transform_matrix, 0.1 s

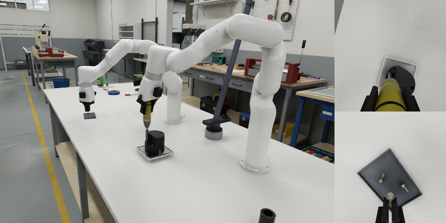R 537 -680 826, 0 0 -100, -68 73 0, 4. L 433 -6 996, 6 -25 -97, -97 -26 1, 36. Camera 908 894 1305, -52 -80 -30, -84 54 3
right matrix: -0.731 -0.682 -0.002 0.537 -0.682 0.731 -0.002 -0.680 0.003 0.000 -1.000 0.826; gripper: 0.004
left matrix: 0.249 -0.967 0.057 0.433 -0.934 -0.255 -0.251 -0.006 0.258 0.010 -0.966 0.996; gripper: 0.036

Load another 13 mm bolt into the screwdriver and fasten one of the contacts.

right matrix: -0.732 -0.682 -0.003 0.537 -0.682 0.732 -0.003 -0.680 0.004 0.000 -1.000 0.826
left matrix: 0.250 -0.967 0.054 0.433 -0.934 -0.256 -0.251 -0.006 0.257 0.012 -0.966 0.997; gripper: 0.000
